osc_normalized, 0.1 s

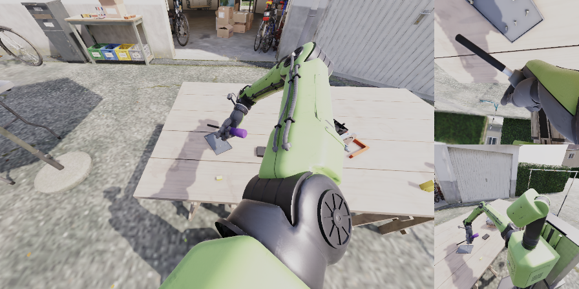R 384 -368 165, 8 99 12, -25 13 -96, 0, tips 10 58 120, 19 46 119, 5 46 75, -9 35 64. Base. Head -48 50. Camera 102 -59 596, 43 -48 -77, -74 -67 0

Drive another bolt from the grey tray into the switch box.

[0.001, 0.000, -0.054, 0.000, 0.000, 0.000, 1.00, 0.000, 0.000, 0.000, 0.000, 0.000, 0.000, 0.000, 0.000, 0.000, 0.000, 0.000, 0.000, 0.000, 0.000, 0.000, 0.000, 0.000]
